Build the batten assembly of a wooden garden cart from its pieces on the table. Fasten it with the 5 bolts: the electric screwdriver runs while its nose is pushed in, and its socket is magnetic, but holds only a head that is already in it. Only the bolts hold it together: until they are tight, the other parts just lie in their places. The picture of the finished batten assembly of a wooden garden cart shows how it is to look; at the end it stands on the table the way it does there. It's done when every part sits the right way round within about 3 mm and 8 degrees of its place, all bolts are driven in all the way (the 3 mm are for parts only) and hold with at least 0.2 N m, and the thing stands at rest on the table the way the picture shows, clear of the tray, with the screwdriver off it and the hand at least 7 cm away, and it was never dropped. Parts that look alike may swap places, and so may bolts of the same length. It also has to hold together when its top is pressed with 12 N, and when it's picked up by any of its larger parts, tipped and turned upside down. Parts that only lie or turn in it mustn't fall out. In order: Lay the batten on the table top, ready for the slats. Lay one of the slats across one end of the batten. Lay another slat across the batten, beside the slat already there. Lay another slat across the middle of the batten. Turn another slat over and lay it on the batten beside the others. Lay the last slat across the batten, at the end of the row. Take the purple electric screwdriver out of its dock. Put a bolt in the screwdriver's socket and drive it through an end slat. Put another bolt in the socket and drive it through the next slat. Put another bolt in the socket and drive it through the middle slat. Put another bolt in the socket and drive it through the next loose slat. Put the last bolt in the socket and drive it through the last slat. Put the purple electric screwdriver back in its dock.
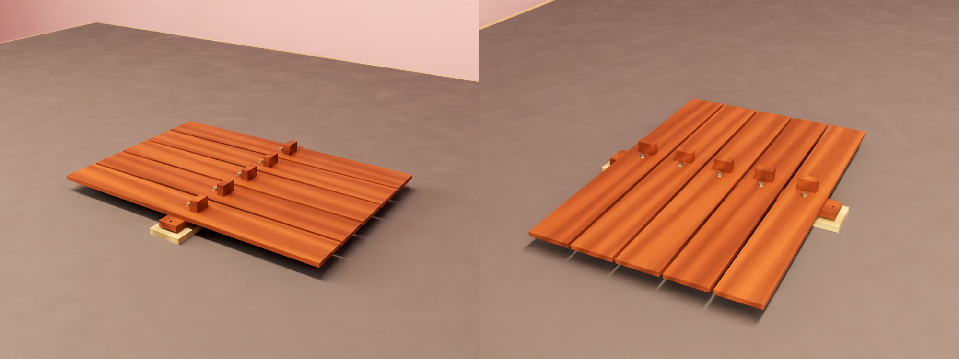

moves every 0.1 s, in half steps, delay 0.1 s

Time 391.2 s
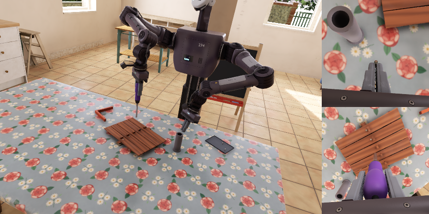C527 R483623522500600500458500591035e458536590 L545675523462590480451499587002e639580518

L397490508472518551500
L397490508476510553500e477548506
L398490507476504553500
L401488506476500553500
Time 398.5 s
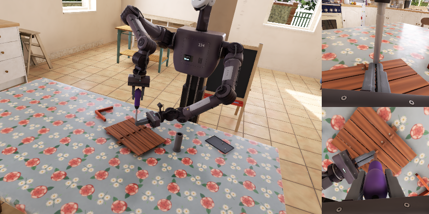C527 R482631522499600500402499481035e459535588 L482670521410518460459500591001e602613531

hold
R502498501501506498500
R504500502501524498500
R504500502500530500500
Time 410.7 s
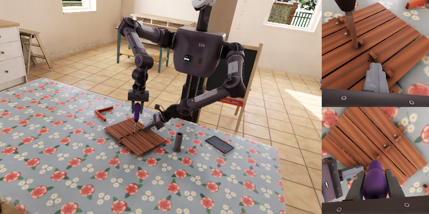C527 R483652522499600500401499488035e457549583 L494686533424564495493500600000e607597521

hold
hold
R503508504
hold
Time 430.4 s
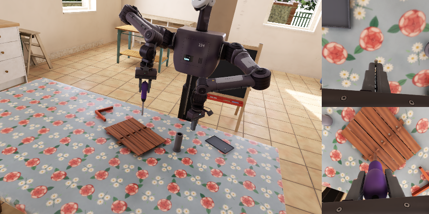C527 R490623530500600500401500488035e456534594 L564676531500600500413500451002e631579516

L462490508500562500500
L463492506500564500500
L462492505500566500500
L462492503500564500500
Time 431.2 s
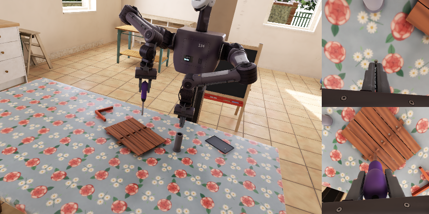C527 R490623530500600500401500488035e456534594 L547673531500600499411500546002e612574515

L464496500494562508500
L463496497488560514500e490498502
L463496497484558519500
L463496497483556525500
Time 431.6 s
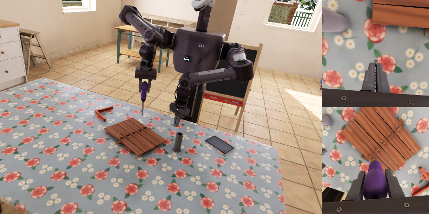C527 R490623530500600500401500488035e456534594 L538672531487599492442499581002e609572515

L463498497483554529500
L463500497484550537500
L462500501485546542500
L460498500488540546500
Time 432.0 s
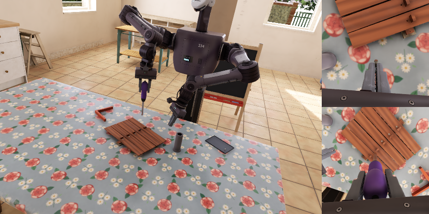C527 R490623530500600500401500488035e456534594 L530673530461592491473498596002e620574514

L458496499490534551500
L452496502490524555500
L445496503492514561500e535558515
L443496502494506564500
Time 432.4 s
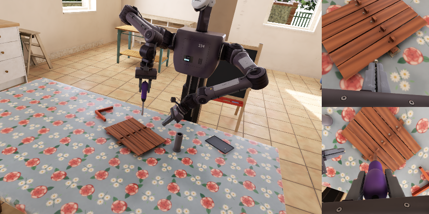C527 R490623530500600500401500488035e456534594 L518672530427568495493499600002e631583517

L441494502494500564500
L441494502496498561500
L441494502497498555500
L440494503498500539500
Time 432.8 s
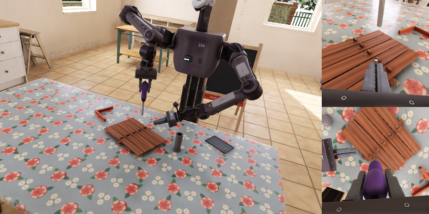C527 R490623530500600500401500488035e456534594 L505671530405530494493500600002e627602523

L441494502498500526500
L446498500
L453500499
L469500500
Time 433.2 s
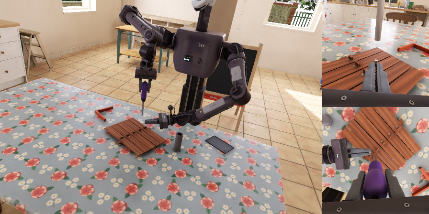C527 R490623530500600500401500488035e456534594 L491671529402518493493500600002e617610526

L482498500
hold
L501498503
hold
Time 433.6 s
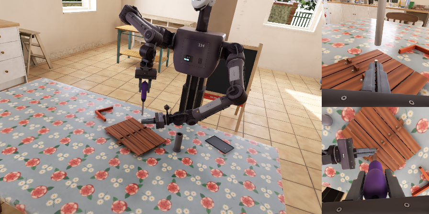C527 R490623530500600500401500488035e456534594 L489671529402519493493500600002e615610527

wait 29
R502500501
R501516503
R500528504
R503528504
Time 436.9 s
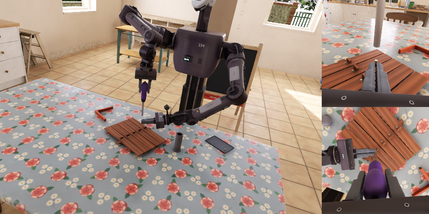C527 R490627530500600500401500488035e456536593 L490671529402519493493500600002e615610527

R504520502
R504512502
R503504504
R501500503
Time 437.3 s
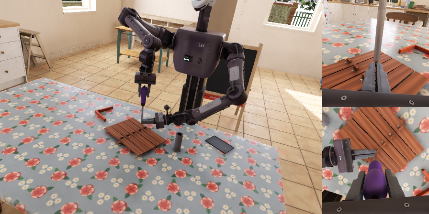C527 R490630530500600500401500488035e455537592 L489671529402519493493500600002e615610527

R501500503500502500500
R502498501500512500500
R500498500500522500500
R500498500500530500500
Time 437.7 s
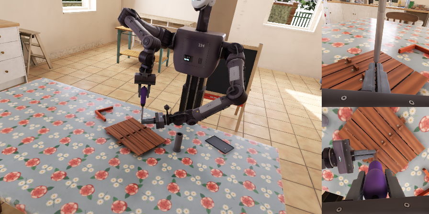C527 R489631530500600500400500495035e455538592 L489671529402519493493500600002e615610527

R501498503499536502500
R503498504499536502500
R502498505499536502500e503500495
R503496504501536503500
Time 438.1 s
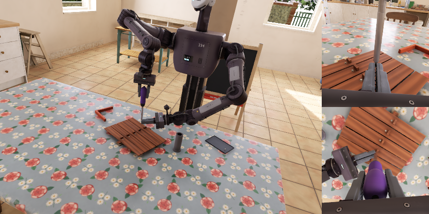C527 R489631530500600500403500525035e454539592 L489671530402519494493500600002e615610527

R503496504502538501500
R505498503502538501500
R505498503500536500500
R504496502500536500500e505498494
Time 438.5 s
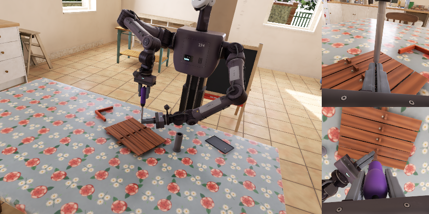C527 R490631530500600500413500549035e454541592 L489671530402519494493500600001e615610527

R504496500503536499500e513486493
R504496500502536501500
R504496500500538500500
R502496501500538500500
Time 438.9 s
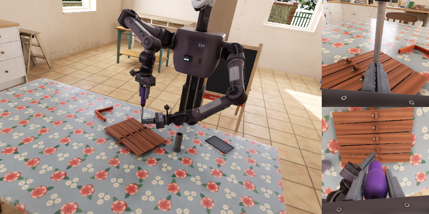C527 R490631530499600500433499574035e455540591 L490671529402519493493500600001e615610527

R502496505501536498500
R502496505501536498500e498502499
R503496504500538500500
R504496502500538500500e505496494
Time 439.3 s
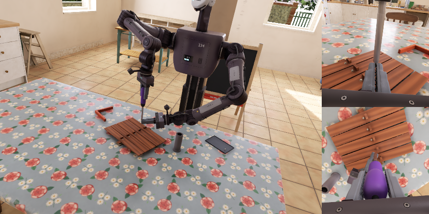C527 R490631530500600500454500589035e454540592 L489671530402519494493500600002e615610527

R504498502501530498500e509486496
R504496502501508498500
R503498504502486501500
R503498504500472500500
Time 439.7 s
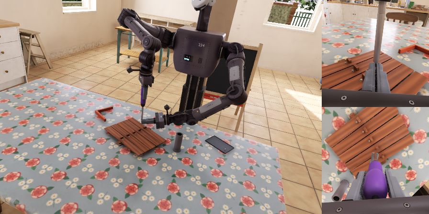C527 R490631530500600500464500593035e455538591 L490671530402519494493500600001e615610527

R503498504501470498500
R503498504501482498500
hold
hold
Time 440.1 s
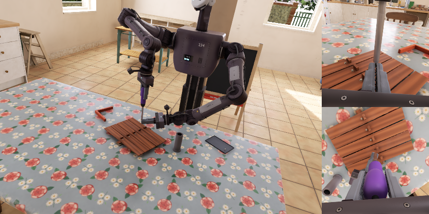C527 R490631530500600500452500588035e455538592 L490671530402519493493500600002e615610527

hold
R504498502
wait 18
L502498501499500502514
L502498501499500502511
hold
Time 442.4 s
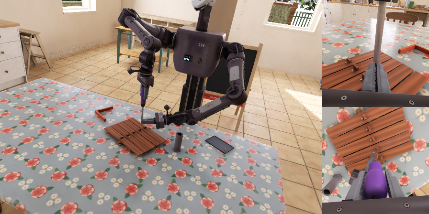C527 R490631530500600500452500588035e455538592 L490671529402518493493500600002e615610527

hold
hold
R502496501499500502500 L507498504
L514496503
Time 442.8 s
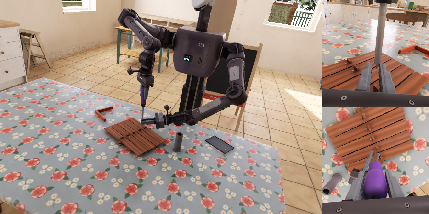C527 R490631530500600500452500588035e455538592 L490671530402518493493500600013e615610527

L524498505500500496500
L532502512500500491496
R502500501 L536508518502500483500
R504506502500502500500 L532516525503500472494e512462477
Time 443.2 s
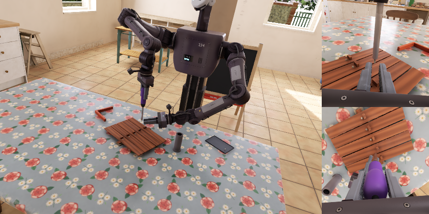C527 R490631530500600500452500588035e455538591 L495671531403524493493500600013e620607525

R504518502500504500500 L524526532502500461500
R504530502500506500500e505512487 L516534539504500453488
R502536501500506500500 L512534538504500457500
R501536503499506502500 L510530530502502465500
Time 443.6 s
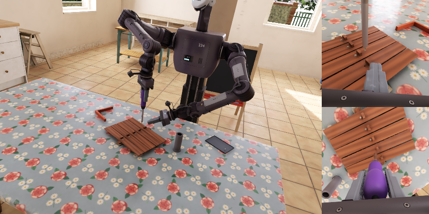C527 R490638530500600501455500589035e455541590 L500679539416554494493500600000e618599521

R503528504500504500500 L508524520501502476500
R504518504500504500500 L505516512500500487500
R505508503 L504508504
L503502504501500498500
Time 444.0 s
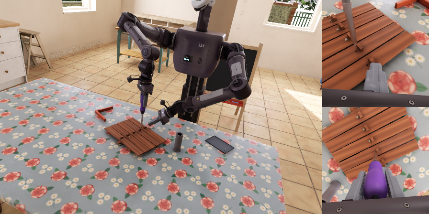C527 R491643530500600501458500591035e455544588 L501683542424564495493500600000e614598520

hold
hold
R502496501 L502498501
hold
hold
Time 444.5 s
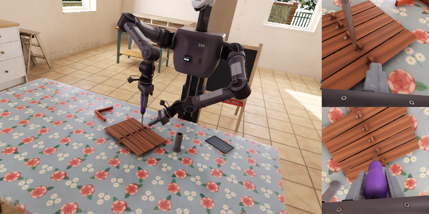C527 R491644530500600500458500591035e455544588 L501683542424565495493500600000e614598520

hold
hold
hold
hold
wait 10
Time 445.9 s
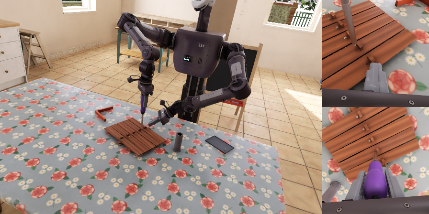C527 R491644530500600500458500591035e455544588 L501683542424565495493500600000e614598520

hold
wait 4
R500504500 L502500501
R499516497 L501504503
R498520499 L501510503
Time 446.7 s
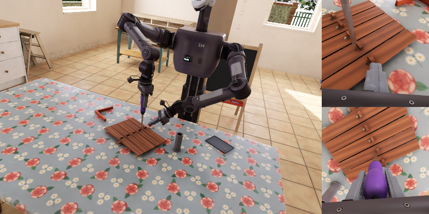C527 R490646530500600500458500591035e455545587 L501684542424565495493500600000e614598520

R499518502 L502516501
R501512503 L502516501
R502506501 L504512502
R502502501 L504506502
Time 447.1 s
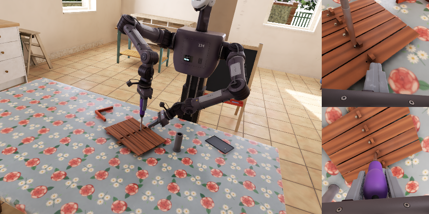C527 R490649530500600500458500591035e455547587 L501687542424565495493499600000e613600521

R502502501 L502504501
L500502500
hold
hold
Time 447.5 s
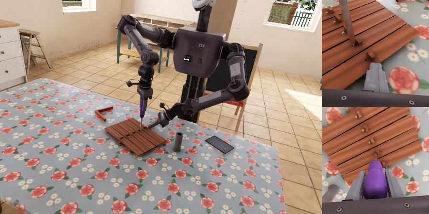C527 R490649530500600501458499591035e455547586 L501687542424564495493500600000e613600521

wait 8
R501500503
R501498503
hold
R504498502
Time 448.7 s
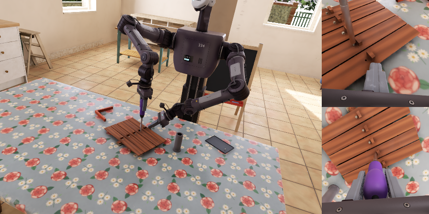C527 R490649530500600500458500591035e455547587 L501687542424564495493499600000e613600521

hold
R505498503
hold
R504496502
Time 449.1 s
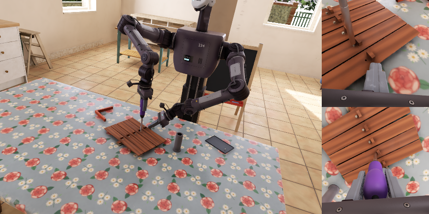C527 R490649530500600500458500591035e455547586 L501687542424564495493499600000e613600521

R504496502
R504498502
R501500503
R499500502
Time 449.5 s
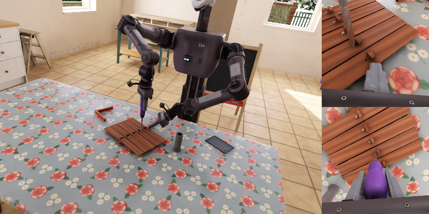C527 R490649530500600500458500591035e455547586 L501687542424564495493499600000e613600521

hold
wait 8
R501498503
R501502503
R502506501
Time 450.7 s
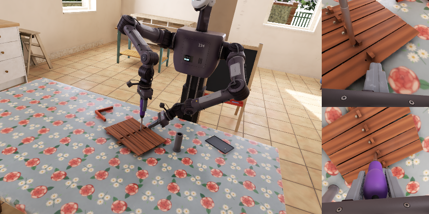C527 R490650530500600500458500591035e455547586 L501687542424564495493499600000e613600521

R502506501
R501506503
R501508503
R499510502
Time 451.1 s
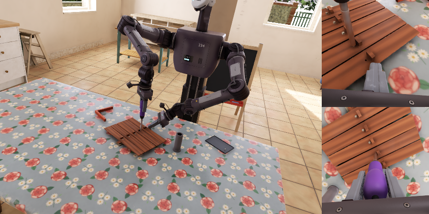C527 R490651530500600500458500591035e455548586 L501687542424564495493500600000e613600521

hold
hold
R502506501
hold
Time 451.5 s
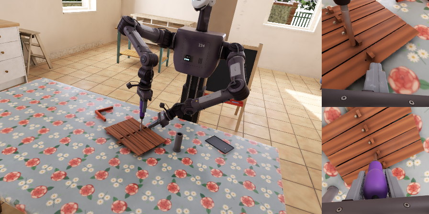C527 R490651529500600501458499591035e455548585 L501687542424564495493500600000e613600521

R501506503
hold
hold
R501506503
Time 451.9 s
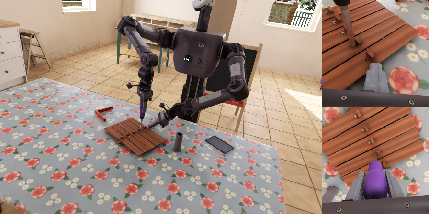C527 R490652530500600501458499591035e455548586 L501687542424564495493500600000e613600521

R501508503
hold
hold
R500506504
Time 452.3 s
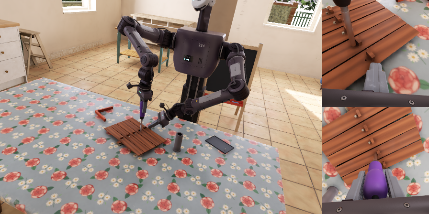C527 R490652530500600501458499591035e455548585 L501687542424564495493500600000e613600521

hold
R501506503
R502508501
hold
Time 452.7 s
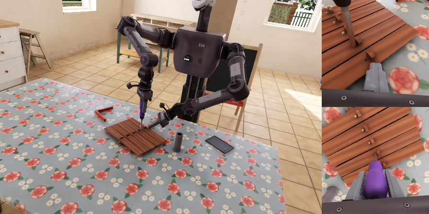C527 R490652530500600500458500591035e455548585 L501687542424564495493500600000e613600521

hold
R499508502
hold
hold
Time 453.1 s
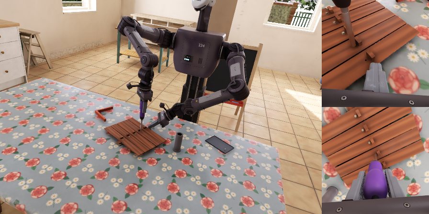C527 R490652529500600501458499591035e455549585 L501687542424564495493500600000e613600521

hold
R501506503e504498496
hold
R501506503
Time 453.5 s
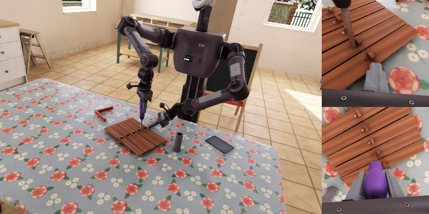C527 R490652529500600501458499591035e456548585 L501687542424564495493500600000e613601521

hold
R501508503
hold
hold
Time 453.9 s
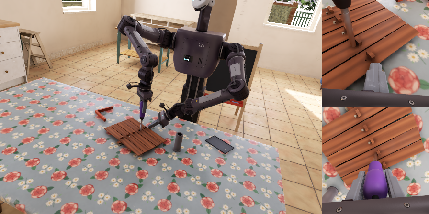C527 R490653530500600501458500591035e456548585 L501687542424564495493500600000e613601521

R501508503
hold
R501508503
hold
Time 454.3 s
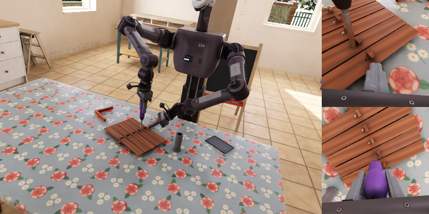C527 R490653530500600501458500591035e456548585 L501687542424564495493500600000e613601521

hold
hold
hold
hold
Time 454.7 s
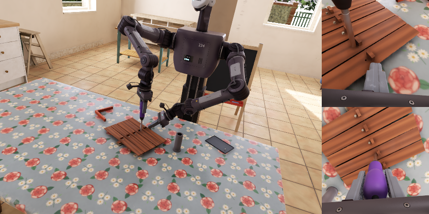C527 R490653530500600500458500591035e456548585 L501687542424564495493500600000e613601521

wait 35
R501508503
hold
hold
hold
hold
hold
hold
hold
hold
hold
hold
hold
hold
hold
hold
hold
hold
R501504503
R501496503
R501480503
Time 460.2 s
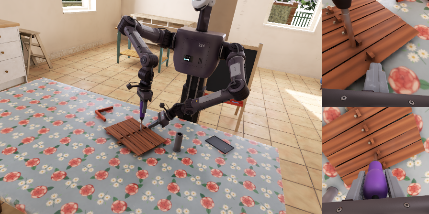C527 R490652529500600500458500591035e456548585 L501687542424564495493500600000e613601521

R503462504
R508440506 L506496501
R513430513 L515488501
R520426522 L530476502499500497500
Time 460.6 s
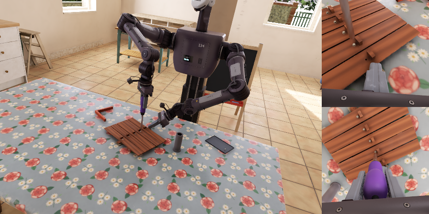C527 R491641531500600500458500591035e455543589 L502686542424565495493500600000e615600521

R523428525e503464520 L548468502499500493500
R525434526 L562472498501500485500
R524442523 L571480493502500474514
R516456517 L575490489503500459506
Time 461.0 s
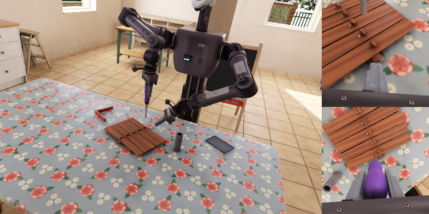C527 R496627536500600500458500591035e455536594 L515681542432573495493500600000e623591518

R510472512e509480505 L576502482506500445500
R505486507 L574506477507492441500
L572504478507482441500e441462493
L565502482509470446500
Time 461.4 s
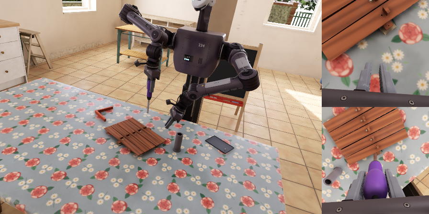C527 R497623537500600500458500591035e456533596 L533681536473596497484498599002e616581515

L557502484510458454503
L556502488512450459500
R504496502 L555500490513446466500
L550498490514442473500
